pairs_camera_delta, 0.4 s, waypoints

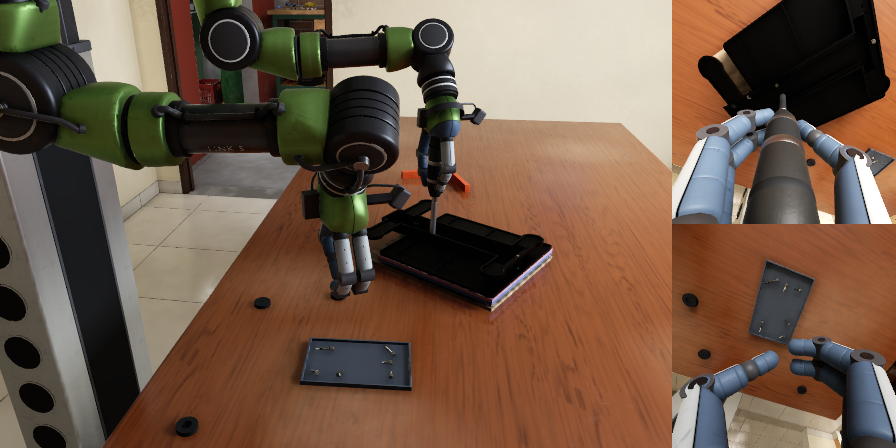R 7 78 709, 1 91 42, 32 40 -86, 9, tips 0 -14 130, 12 13 131, -12 13 131. L 180 -78 1011, -1 91 41, 23 40 -88, 20, tips 0 19 145, 12 -19 145, -12 -16 145. Base. Camera 511, -2 -91 -42

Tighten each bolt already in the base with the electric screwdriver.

R: position x=+0 y=+0 z=+0 grip=+1 thumb thumb_x=+0 thumb_y=+1 thumb_z=+0 index index_x=+0 index_y=-1 index_z=+0 middle middle_x=+0 middle_y=-1 middle_z=+0 | L: position x=-1 y=+4 z=+2 rotation rx=+0.1 ry=-0.1 rz=+0.0 grip=-15 thumb thumb_x=+0 thumb_y=-32 thumb_z=-16 index index_x=+0 index_y=+25 index_z=-11 middle middle_x=+0 middle_y=+23 middle_z=-11 | base forward=+0 left=+0 turn_left=+0.0
